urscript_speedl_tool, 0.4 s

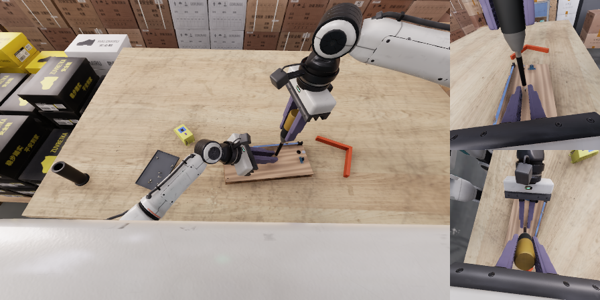R 178 401 306, 0 100 0, -18 0 98, 34. L 166 548 303, 82 53 22, 27 0 -96, 16. Base. Camera 595, 0 86 52, 100 0 0

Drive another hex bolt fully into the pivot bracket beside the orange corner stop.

speedl(in_tool([0.000, 0.000, 0.000, 0.00, 0.00, 0.00]), a=5) # right
rq_move(207) # right
speedl(in_tool([0.000, 0.000, 0.000, 0.00, 0.00, 0.00]), a=5) # left
rq_move(235) # left
set_base([0.000, 0.000, 0.000])
